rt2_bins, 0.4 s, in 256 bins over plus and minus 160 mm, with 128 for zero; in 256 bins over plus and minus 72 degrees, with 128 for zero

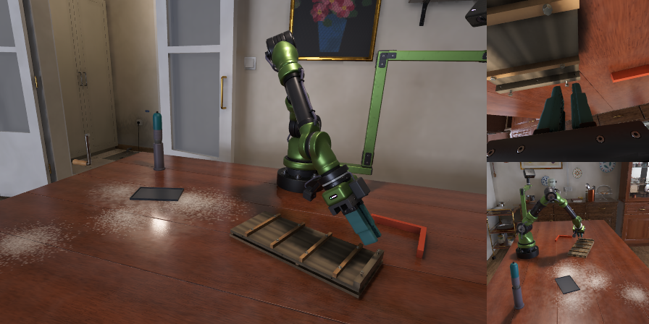R 426 201 65, 20 61 -77, -94 33 2, 15. Camera 1030 119 371, -91 -30 -27, -32 95 3

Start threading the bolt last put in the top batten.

0 130 133 149 97 125 156 174
